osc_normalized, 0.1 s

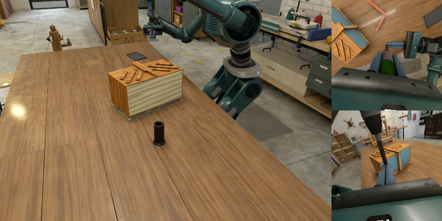R 431 -70 999, 10 99 -13, 100 -10 0, 2. L 433 -60 1125, 1 0 -100, -34 -94 0, 31. Base. Camera 505 1301 1373, -9 -84 -53, -99 11 0

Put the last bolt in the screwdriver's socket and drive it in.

[0.000, 0.000, 0.000, 0.000, 0.000, 0.000, 1.00, 0.000, 0.000, 0.000, 0.000, 0.000, 0.000, 0.97, 0.000, 0.000, 0.000]
